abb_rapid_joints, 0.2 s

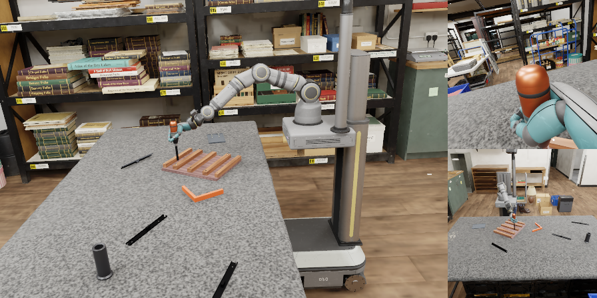R joints -4 60 19 68 13 -11 38, 727 221 171, 42 72 -55, 87 -49 1, 0, tips 13 31 101, 17 38 104, 3 36 101. Torso joints 553. Base. Camera 423 1842 743, 4 -93 -36, -100 -2 -6
MoveAbsJ [-3.5,60.4,18.9,67.8,13.3,-11.1,38.0], vmax, fine, tool0;
g_MoveTo 0.0;
Set_thumb [13.1,31.0,101.4];
Set_index [17.4,38.0,103.6];
Set_middle [3.4,35.5,100.7];
Set_torso [553.0];
Set_base [0.0,0.0,0.0];

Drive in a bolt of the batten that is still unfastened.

MoveAbsJ [-2.0,63.7,20.5,62.4,11.1,-9.1,37.7], vmax, fine, tool0;
Set_thumb [15.7,46.2,95.6];
Set_index [15.6,20.5,93.8];
Set_middle [4.0,34.0,100.1];
